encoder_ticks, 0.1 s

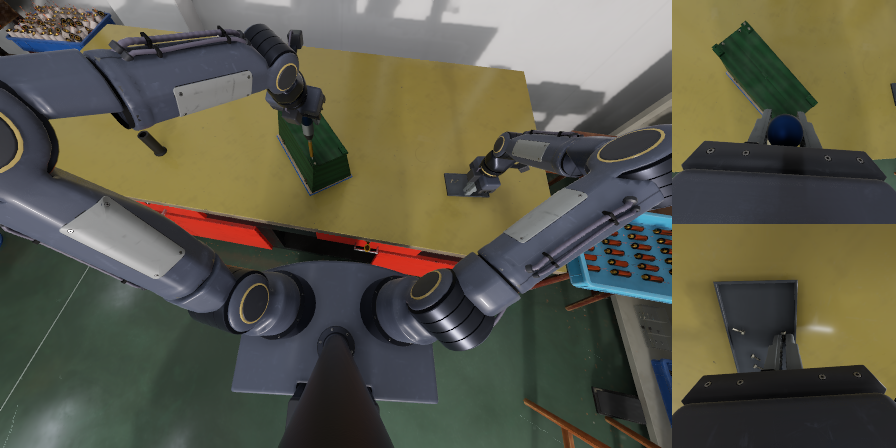R joints 38 44 12 84 -36 48 -101, 478 -448 775, 0 0 -100, -100 -7 0, 5. L joints -10 16 18 103 -38 47 29, 495 95 1053, 47 -12 -88, -25 -97 -1, 35. Torso joints 480. Base. Camera 31 2 1469, 39 2 -92, 5 -100 0
2483,2552,2190,2999,1640,2594,903,5,1939,2226,2250,3222,1621,2584,2374,35,480,0,0,2048

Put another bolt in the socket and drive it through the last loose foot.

2483,2553,2190,2999,1640,2594,903,7,1938,2227,2249,3222,1619,2583,2376,0,480,0,0,2048
